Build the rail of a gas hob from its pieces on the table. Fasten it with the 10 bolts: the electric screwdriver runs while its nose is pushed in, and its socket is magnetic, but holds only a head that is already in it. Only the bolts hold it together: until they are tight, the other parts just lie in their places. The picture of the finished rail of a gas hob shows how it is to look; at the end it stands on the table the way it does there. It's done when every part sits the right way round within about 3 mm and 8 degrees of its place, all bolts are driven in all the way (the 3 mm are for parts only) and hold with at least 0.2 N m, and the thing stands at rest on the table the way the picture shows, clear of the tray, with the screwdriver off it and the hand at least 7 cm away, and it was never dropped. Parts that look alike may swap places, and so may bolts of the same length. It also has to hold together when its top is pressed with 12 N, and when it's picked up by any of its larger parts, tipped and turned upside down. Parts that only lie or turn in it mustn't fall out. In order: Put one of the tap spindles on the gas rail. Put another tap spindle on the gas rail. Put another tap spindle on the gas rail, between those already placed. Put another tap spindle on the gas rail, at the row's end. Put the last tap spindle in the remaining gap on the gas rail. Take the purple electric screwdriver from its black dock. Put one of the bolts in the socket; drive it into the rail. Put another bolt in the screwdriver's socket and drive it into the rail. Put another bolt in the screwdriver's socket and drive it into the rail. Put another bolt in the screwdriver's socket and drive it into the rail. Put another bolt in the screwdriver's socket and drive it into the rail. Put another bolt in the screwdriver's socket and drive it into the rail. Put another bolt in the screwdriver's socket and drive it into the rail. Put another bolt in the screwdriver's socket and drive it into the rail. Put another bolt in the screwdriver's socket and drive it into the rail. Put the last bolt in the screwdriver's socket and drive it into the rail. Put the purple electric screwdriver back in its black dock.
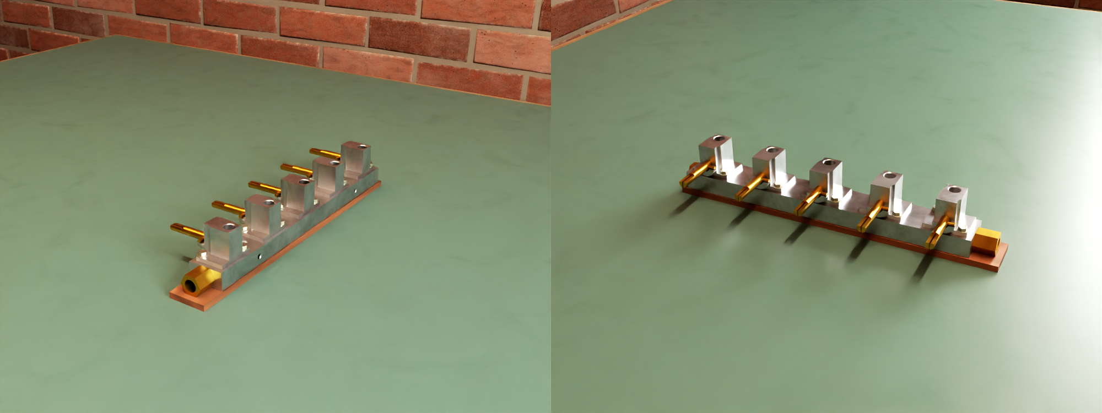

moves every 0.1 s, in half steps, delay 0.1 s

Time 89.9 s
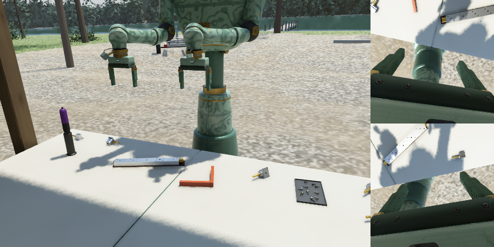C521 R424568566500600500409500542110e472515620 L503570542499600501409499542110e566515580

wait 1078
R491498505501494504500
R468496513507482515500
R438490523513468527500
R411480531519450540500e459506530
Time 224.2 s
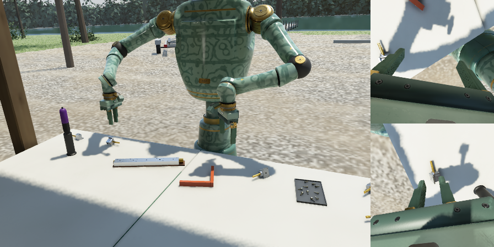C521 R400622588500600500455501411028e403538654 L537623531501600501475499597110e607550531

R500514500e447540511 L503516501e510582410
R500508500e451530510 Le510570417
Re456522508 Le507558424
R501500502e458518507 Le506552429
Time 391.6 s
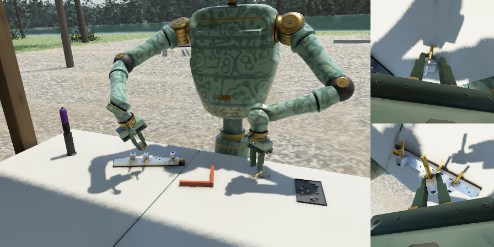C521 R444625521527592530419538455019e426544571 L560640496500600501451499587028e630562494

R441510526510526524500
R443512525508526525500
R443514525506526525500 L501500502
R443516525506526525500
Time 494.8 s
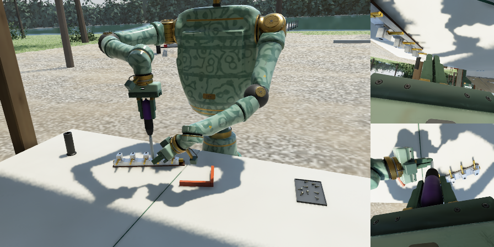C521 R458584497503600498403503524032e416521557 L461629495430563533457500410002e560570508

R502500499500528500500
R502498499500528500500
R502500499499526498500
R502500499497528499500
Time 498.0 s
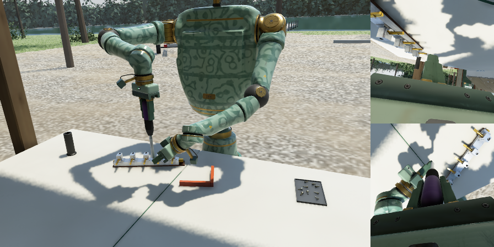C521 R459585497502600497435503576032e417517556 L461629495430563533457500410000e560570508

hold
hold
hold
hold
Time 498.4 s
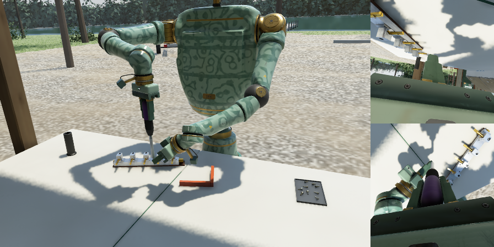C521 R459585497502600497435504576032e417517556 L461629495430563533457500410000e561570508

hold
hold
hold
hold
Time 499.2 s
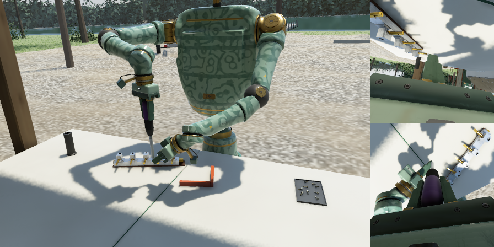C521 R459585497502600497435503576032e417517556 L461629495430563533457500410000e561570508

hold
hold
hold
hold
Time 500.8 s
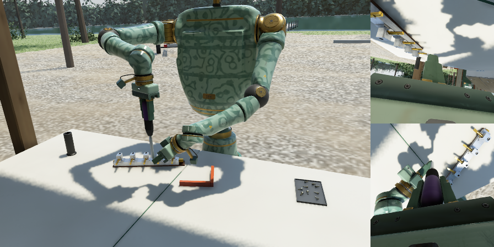C521 R459585497502600497435503576031e417517556 L461629495430563533457500410000e560570508

hold
hold
hold
R503500501
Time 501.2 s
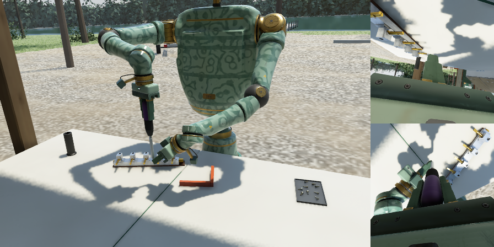C521 R459585497502600498435503576032e417517556 L461629495430563533457500410000e560570508

hold
hold
hold
L499498503501500502514
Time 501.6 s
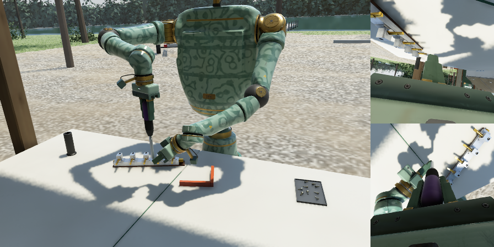C521 R459585497502600497435503576032e416517556 L461629495430563533457500410000e560570508

R502498499 L500498500501500502511
hold
hold
R501494502 L506496500
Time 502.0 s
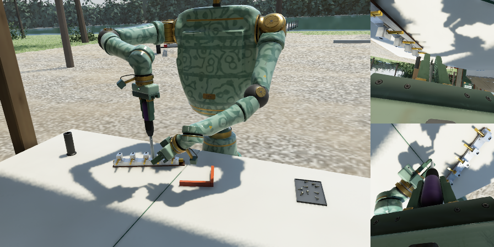C521 R459585497503600497435504576032e416517556 L461629495429562533457500410011e560570508

R501488502 L513488496
R500480500 L535484491499498498500
R500478500 L565482485500494494500
R494478506500498500500 L589488481499492492504
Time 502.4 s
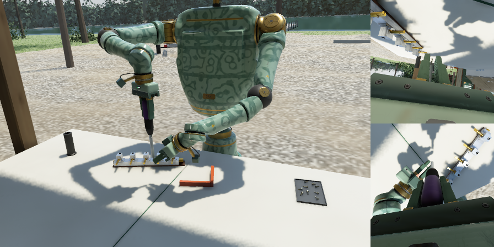C521 R459584497503600497435504576032e416516556 L463627494429563533458499409011e565571506

R479478520500494500500 L601496479499492490500e599494476
R459482535501490502500 L604502483501492489500
R439488550501486502500 L604502483501492489500
R429494559501484502500 L606504484499492490500
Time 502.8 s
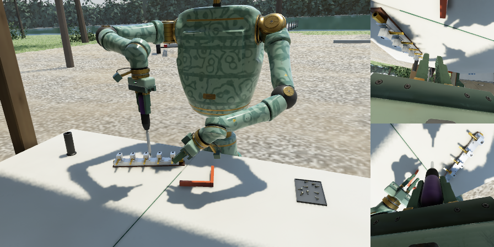C521 R454579500502600497432504573032e412514561 L485625489432568527464502407015e587570501

R427496560501484502500 L606506484499490490500
R427500560503484501500 L606508484499490490500
R427504560503482501500 L606508484499492490500
R425510561501482502500 L604508484499492492500
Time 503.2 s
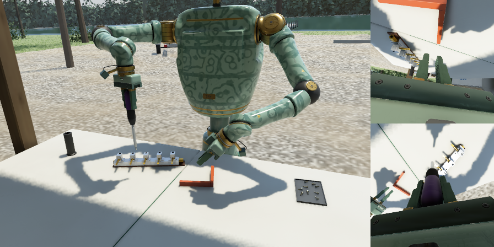C521 R438579513502600497424503564032e403514577 L508626486436574521472503404015e607566502

R426512562501484502500 L604508483499490492500
R428514562503484501500 L606508482499490490500
R430520561503482501500 L604508483499490490500
R436534555501484502500 L604512483499490490500
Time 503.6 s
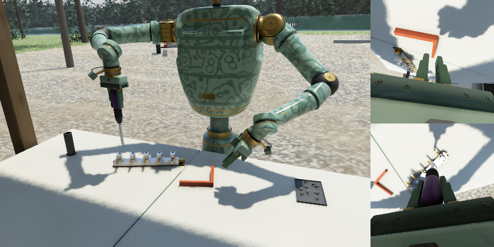C521 R422582526501600498416502554032e399516595 L531628482440578516479504402015e623560505

R454552545501484502500 L604514484499490492500
R474558530501488502500 L604514484497490492500
R492552513 L604516483497490491500
R503538503 L604520484497490491500
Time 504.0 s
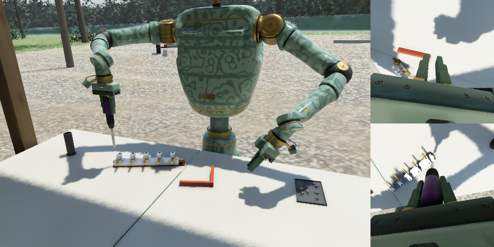C521 R411592536500600499410501544031e398520605 L553631478444582510487503401015e636551509

R506526500 L603520485497488492500
R506518500 L604522484497488492500
R504510501 L601526486497490492500
R503504501 L592530486497490492500
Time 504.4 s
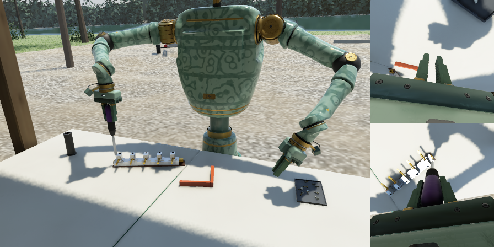C521 R412599536500600499410500544032e398523604 L576635475449586504496502400015e644544514

L576534488497490492500
R500498500 L554536493497492492500
L530534494
L512526498499498498500
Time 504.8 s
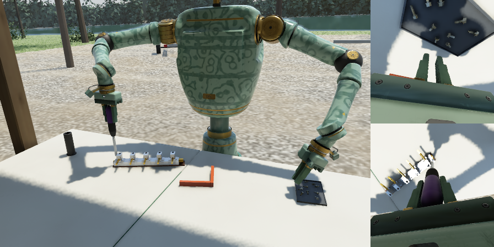C521 R412600536500600499410501544032e398523604 L592643472453588499502500400015e646544516

L503514501
L500506500
hold
hold
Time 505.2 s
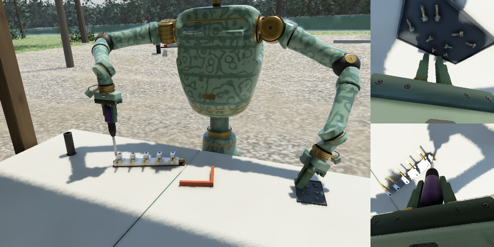C521 R412600536500600499410501544032e398523604 L594647472454589498503500400015e645546517

hold
hold
hold
hold
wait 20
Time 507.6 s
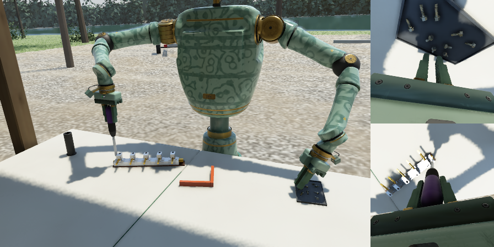C521 R412600536500600499410501544032e398523604 L594647472454589498503500400015e645546517

hold
hold
hold
hold
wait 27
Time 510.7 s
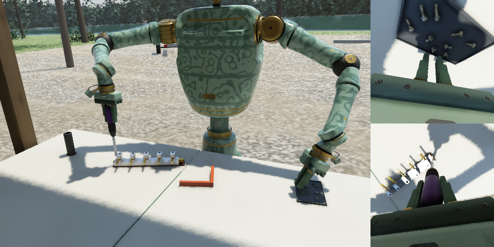C521 R412600536500600499410501544032e398523604 L594647472454589498503500400015e645546517

hold
hold
hold
hold
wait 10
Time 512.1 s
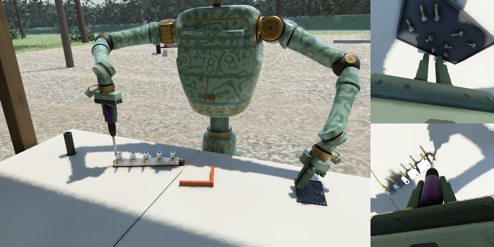C521 R412600536500600499410501544032e398523604 L594647472454589498503500400015e645546517

hold
hold
hold
hold
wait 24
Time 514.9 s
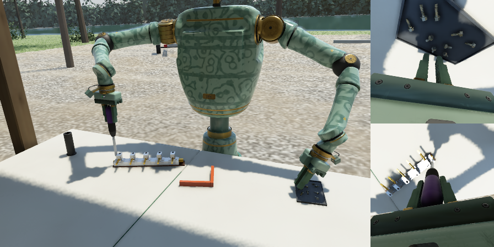C521 R412600536500600499410501544032e398523604 L594647472454589498503500400015e645546517

hold
hold
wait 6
L501500502500500500496
R503498501 L503504501
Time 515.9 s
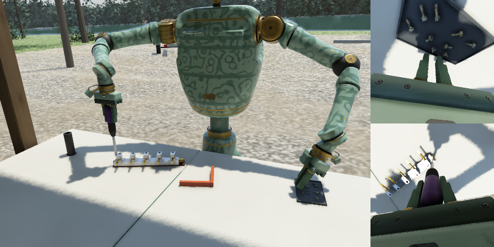C521 R412600536500600499410501544032e398523604 L594647472454589498503500400015e645546517

R504500501 L503508501500502500500
R503502501 L500508500
R502502499 L500510500
R502500499 L502508499
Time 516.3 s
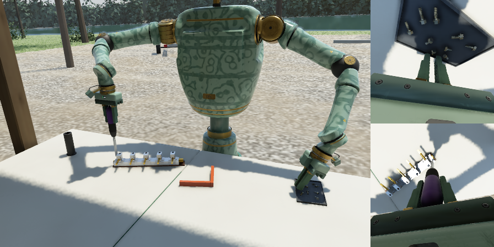C521 R413601536500600499410501544032e398523604 L594648472454589499502500400011e644548517

R503498501 L501506502
R501498504500498500500 L500504500
R497498505 L500504500
R496498501
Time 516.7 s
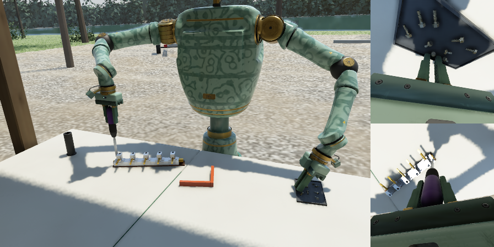C521 R413601536500600499410501543032e398524604 L594650472454589499502500400011e643549517

R499498496
R501498497
R503498501
hold
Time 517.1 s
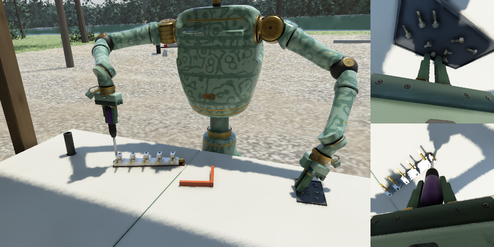C521 R413602536500600499410501543032e398524603 L594650472454589499502500400011e643549517

hold
hold
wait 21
R500502500 L501500502500500500489
R500512500
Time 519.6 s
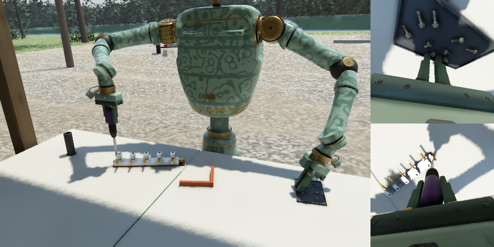C521 R413602536500600499410501543032e398524604 L594650472454589499502500400011e643549517

R503514501 L502500499
R501508502
R501508502
R500508500
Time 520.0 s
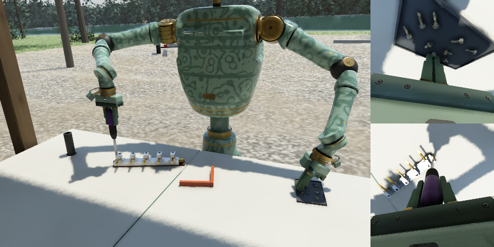C521 R413603536500600499410500543032e399524603 L594650472454589499502500400002e643549517

R500508500 L497492499
R501508502 L497480499
L490466501494508500500
R499508503 L472458505486520502500
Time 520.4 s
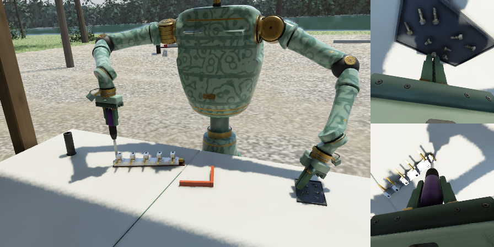C521 R413604536500600499410500543032e399525603 L594647472454589498502499400002e644548517

L456462508482528504500
L446470509480532504500
L442478511478532505500
R501508502 L441482511478532505500
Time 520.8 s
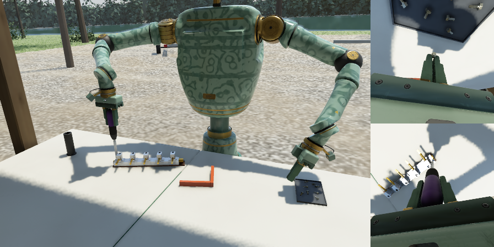C521 R413604536500600499410501543032e399525603 L586640473452588496484487402002e646543516

L439484512478530505500
L438486510480530502500
R500508500 L439488512478530503500
L439490512478530503500
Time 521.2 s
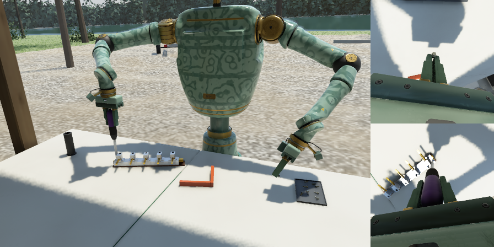C521 R413604536500600499410500543032e399525603 L571636475448585494460469414002e645546516

L437492512478530503500
L437492512477530501500
R499508503 L439492512475530502500
L438492510475530502500
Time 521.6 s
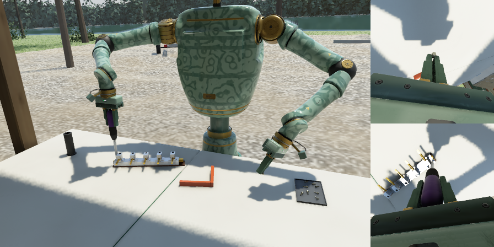C521 R413604536500600499410500543032e399525603 L559635478445583492445456429002e641551515

L437492512477530501500
L439494512477528501500
L439494512475528502500
L438492510475528500500
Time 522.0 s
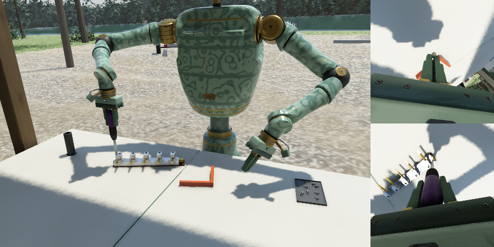C521 R413605536500600499410501543032e399525603 L544633481442580489431444455002e636557514

R501506502 L440492509475528500500
L439492512475528500500
L439494512475528500500
L436494511475528500500
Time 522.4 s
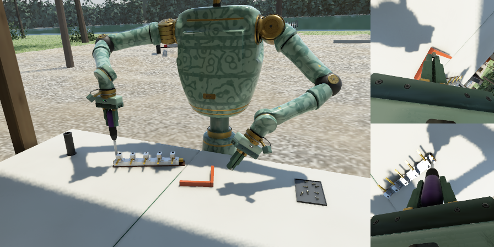C521 R413605536500600499410500543032e399525603 L532632483439578487424438479002e629563514

L437494512472528499500e461522490
L439496512472528499500
L439496512475526500500
L439494512475526500500
